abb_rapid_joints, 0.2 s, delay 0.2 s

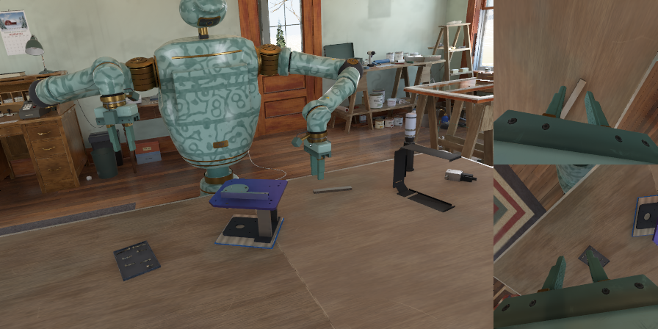R joints 81 75 -66 130 135 -123 -58, 359 -320 272, 0 1 -100, 42 91 0, 39. L joints 77 62 -98 117 93 -85 -5, 386 283 78, 0 -1 -100, -100 -2 0, 36. Torso joints 331. Base. Camera 1405 -210 537, -91 22 -34, 27 96 -9
T_ROB_R: MoveAbsJ [81.1,75.0,-65.9,130.3,135.2,-122.8,-57.9], vmax, fine, tool0;
T_ROB_R: g_MoveTo 39.2;
T_ROB_L: MoveAbsJ [76.6,61.8,-98.0,117.2,93.4,-85.2,-4.8], vmax, fine, tool0;
T_ROB_L: g_MoveTo 36.1;
Set_torso [331.3];
Set_base [0.0,0.0,0.0];

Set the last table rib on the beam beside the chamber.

T_ROB_R: MoveAbsJ [81.1,75.0,-65.9,130.3,135.3,-122.8,-57.8], vmax, fine, tool0;
T_ROB_L: MoveAbsJ [70.9,63.4,-98.6,114.5,86.6,-78.5,-23.5], vmax, fine, tool0;
